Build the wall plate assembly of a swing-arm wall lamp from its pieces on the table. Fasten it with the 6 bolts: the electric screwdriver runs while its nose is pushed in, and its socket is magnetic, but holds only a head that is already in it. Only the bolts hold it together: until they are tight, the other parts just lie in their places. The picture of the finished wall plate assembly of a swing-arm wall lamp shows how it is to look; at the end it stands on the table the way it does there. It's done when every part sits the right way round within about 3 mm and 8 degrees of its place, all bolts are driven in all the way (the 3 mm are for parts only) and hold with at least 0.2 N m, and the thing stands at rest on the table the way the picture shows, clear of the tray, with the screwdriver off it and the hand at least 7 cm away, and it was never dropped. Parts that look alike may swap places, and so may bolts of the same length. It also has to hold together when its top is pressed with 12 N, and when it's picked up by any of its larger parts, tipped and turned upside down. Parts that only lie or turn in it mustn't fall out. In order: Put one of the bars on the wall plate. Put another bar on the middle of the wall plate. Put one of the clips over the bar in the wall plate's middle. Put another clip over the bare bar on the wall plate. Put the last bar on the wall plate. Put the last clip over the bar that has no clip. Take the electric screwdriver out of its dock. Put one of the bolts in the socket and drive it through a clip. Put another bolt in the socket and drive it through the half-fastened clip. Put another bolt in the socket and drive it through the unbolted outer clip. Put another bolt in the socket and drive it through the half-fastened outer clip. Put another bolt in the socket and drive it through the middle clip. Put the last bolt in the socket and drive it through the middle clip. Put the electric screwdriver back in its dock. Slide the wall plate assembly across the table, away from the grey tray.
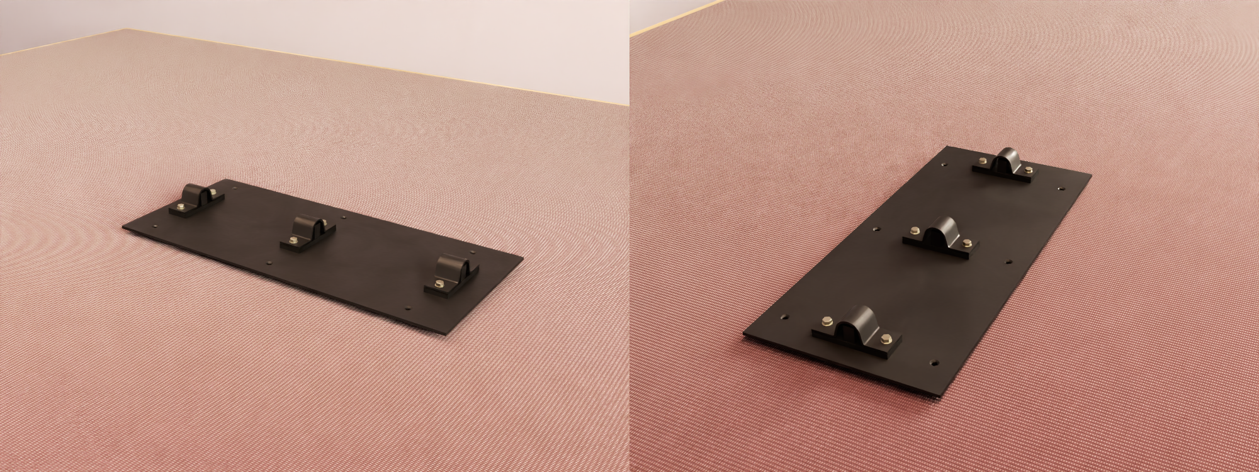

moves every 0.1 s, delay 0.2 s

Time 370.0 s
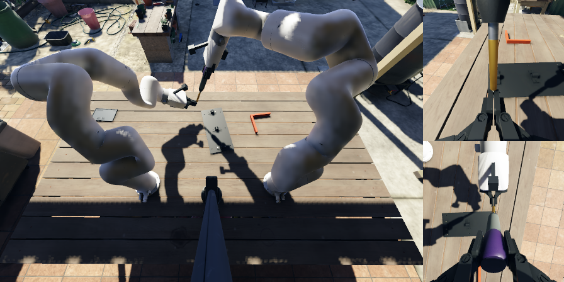C562 R493620405466594494480499598034e569560317 L474669402586549514517500401002e411561322

R500498501500500500500
hold
hold
R501499500
hold
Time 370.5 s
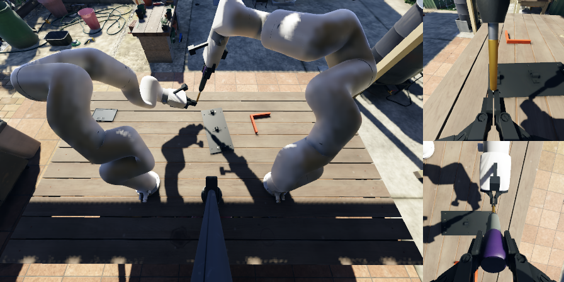C562 R493620405467594494479499598034e568560317 L474669402586549514517500401002e411561322

hold
hold
L500499500
L500500500500500501514
L500500500500500500504
L500500500500500500500
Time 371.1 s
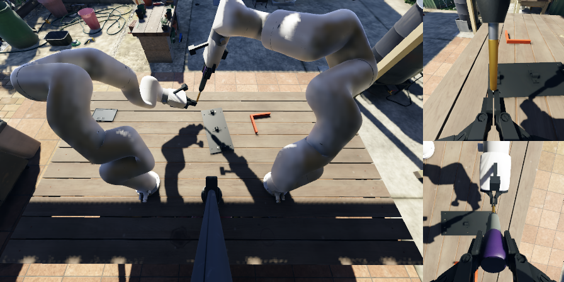C562 R493620405466594494479499598034e569560317 L474669402585550514517500401002e411561322

hold
hold
hold
hold
hold
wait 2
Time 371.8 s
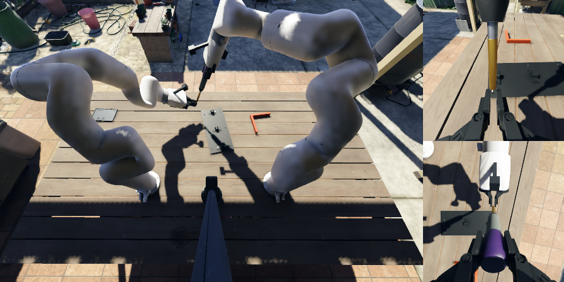C562 R493620405467594494479499598034e569560317 L474669402585550514517500401010e411561322

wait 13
R500498500 L499500500
R501497500 L494501499
R501496501 L487502498
R501495501 L480503497499499500500
R502496500500500499500 L472504496496497500500
R502500499501500496500 L462504495491494501500
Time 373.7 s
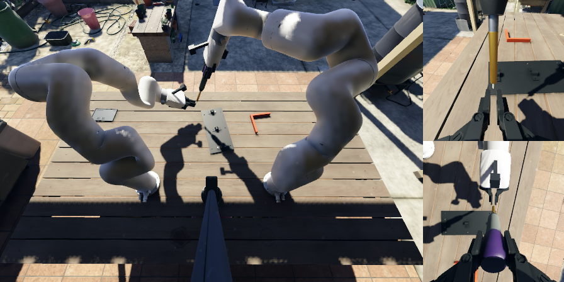C562 R493619405466594494479499598034e569560317 L470669401585550515517500401010e410561321

R501505498502500492500 L456502494484491501500
R501513495502500488500 L452501496478486502500
R501520494502500484500 L449503498473482503500
R500523494503500484500 L448503500471479503500
R499522495502500487500 L448503501470477503500
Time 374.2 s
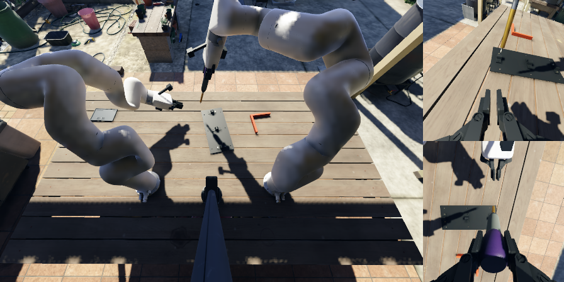C562 R494623404481598497479499598034e566561318 L447671399581557516536474410010e408559317

R501518498501500492500 L449503501471477503500
R501516499501500496500 L449503499471475503500
R500513499 L448503498472474503500
R499510500 L450503497473474503500
R500509500 L446503497474472504500
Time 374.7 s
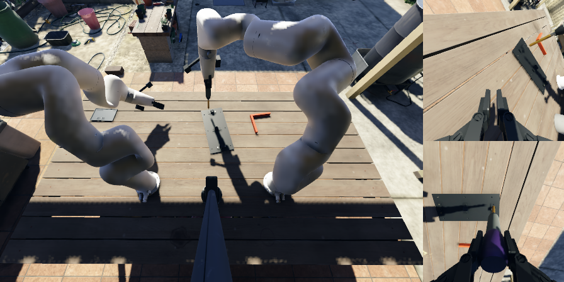C562 R494634402498600500480500598034e562563319 L419672398571569515568439460010e404559315

R500508500 L448501498476471504500
R500505500 L447501498476470504500
R500502500500500499500 L447503498477470503500
R500500500 L448504498478470503500e487505505
L448503497479469504500
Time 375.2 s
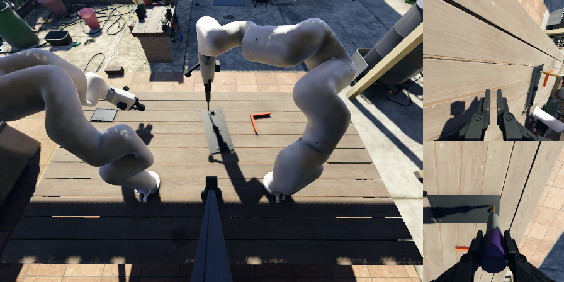C562 R494638403499600500479500598034e562563320 L386674397556581515572443539010e400561317

L446501499480467504500
L447502498481467504500
L448502498483466504500
L448501500484466504500
L447501499485465504500
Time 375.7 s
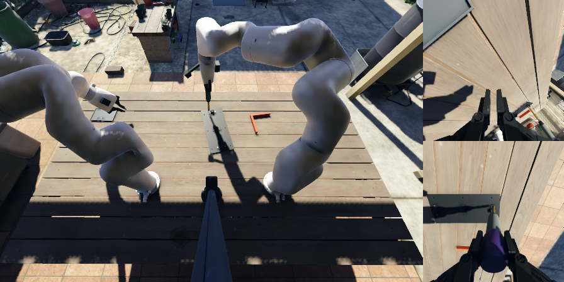C562 R494638402499600500479500598034e562563320 L360675395543589513539468586010e394564321

L448503498486465504500
L449504498488466504500
L452506498489467504500
L459508498492472504500
L470512499495480503500
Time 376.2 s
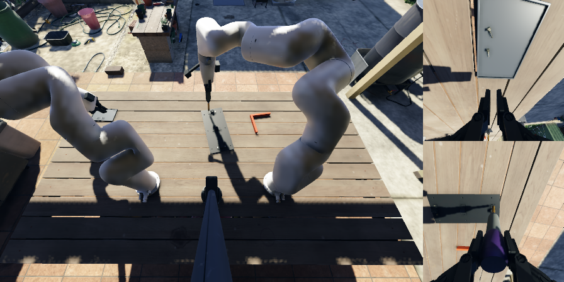C562 R494638402499600500479500598034e562563320 L329677394527596512471496596010e388571328

L481516499496487502500
L490516500498493501500
L496512502500498501500
L499508501
hold
